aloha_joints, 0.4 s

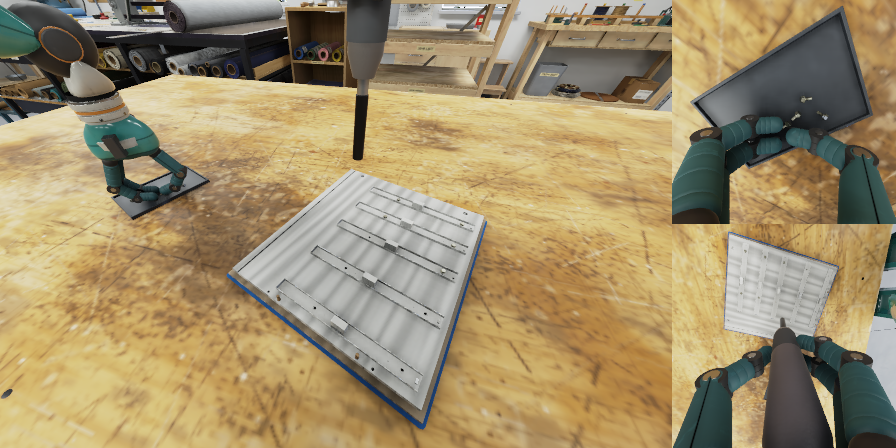R joints 115 30 -82 87 -69 85 82, 411 58 291, -4 2 -100, -100 5 4, 21, tips 0 -19 143, 12 21 146, -12 18 146. L joints 57 77 -74 87 -94 61 -29, 435 441 5, 0 0 -100, 60 -80 0, 3, tips 0 11 129, 12 -9 131, -12 -9 130. Torso joints 480. Base. Head 15 45. Camera 187 21 276, 68 18 -71, 26 -97 0
[0.994, 1.340, -1.283, 1.524, -1.636, 1.071, -0.510, 0.02, 0.000, 0.011, 0.129, 0.012, -0.009, 0.131, -0.012, -0.009, 0.130, 2.005, 0.525, -1.428, 1.517, -1.205, 1.478, 1.436, 0.17, 0.000, -0.019, 0.143, 0.012, 0.021, 0.146, -0.012, 0.018, 0.146, 0.480, 0.000, 0.000, 0.000, 0.263, 0.786]

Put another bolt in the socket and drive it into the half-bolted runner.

[0.996, 1.343, -1.282, 1.528, -1.634, 1.074, -0.509, 0.07, 0.000, 0.013, 0.129, 0.012, -0.012, 0.131, -0.012, -0.012, 0.130, 2.006, 0.525, -1.427, 1.517, -1.203, 1.479, 1.436, 0.04, 0.000, 0.004, 0.133, 0.012, -0.001, 0.137, -0.012, 0.002, 0.140, 0.480, 0.000, 0.000, 0.000, 0.261, 0.785]
